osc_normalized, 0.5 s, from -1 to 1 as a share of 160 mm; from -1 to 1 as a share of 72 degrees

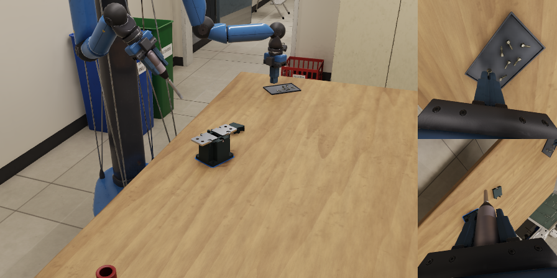R 409 -117 263, 30 50 -81, -9 87 49, 36. L 354 528 46, 2 -3 -100, 100 10 2, 3. Base. Camera 1642 -910 737, -69 56 -46, 64 77 -2

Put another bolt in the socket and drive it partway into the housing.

[-0.019, 0.666, -0.086, 0.153, 0.129, 0.027, 0.44, 0.066, -0.451, 0.086, -0.123, 0.008, 0.504, 0.89, 0.000, 0.000, 0.000]
